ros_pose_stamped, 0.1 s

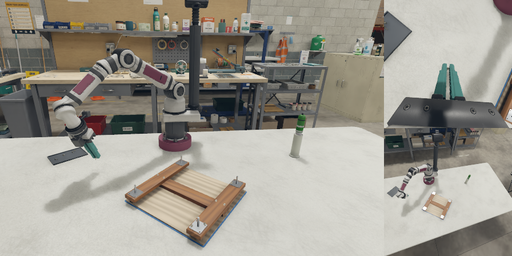R 222 -334 833, -37 21 -91, 33 94 8, 6. Camera 1093 -66 1278, -92 13 -36, 13 99 2
pose: {position: {x: 0.2219, y: -0.3345, z: 0.8326}, orientation: {x: -0.156, y: -0.963, z: -0.073, w: 0.205}}
gripper: {position: 0.0059}

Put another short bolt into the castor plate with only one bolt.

pose: {position: {x: 0.2339, y: -0.3029, z: 0.8352}, orientation: {x: -0.084, y: -0.964, z: -0.068, w: 0.243}}
gripper: {position: 0.0000}
